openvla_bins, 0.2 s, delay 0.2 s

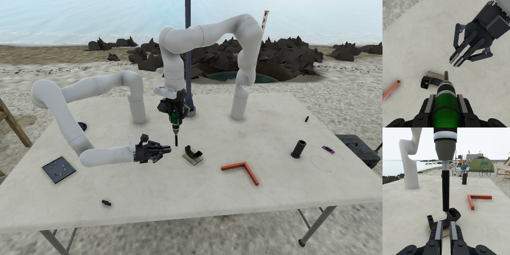R -120 102 866, 92 -8 39, 35 59 -73, 10. L -65 -37 783, -2 79 62, -87 -32 38, 30. Camera 741, 2 -78 -62

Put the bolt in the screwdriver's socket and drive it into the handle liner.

148 124 146 117 96 126 67 149 134 144 128 128 128 61
